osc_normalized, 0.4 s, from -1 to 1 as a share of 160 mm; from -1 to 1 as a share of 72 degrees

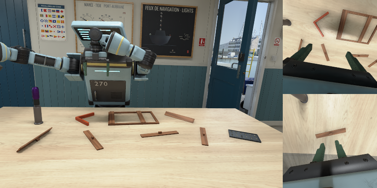R 567 -547 965, 0 0 -100, 96 27 0, 34. L 431 -38 1060, 0 0 -100, 0 100 0, 110. Base. Camera 1458 104 1194, -97 11 -23, 10 99 4

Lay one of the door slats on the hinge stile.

[-0.004, 0.001, -0.408, 0.000, 0.000, 0.000, 0.39, 0.000, 0.000, 0.000, 0.000, 0.000, 0.000, -1.00, 0.000, 0.000, 0.000]
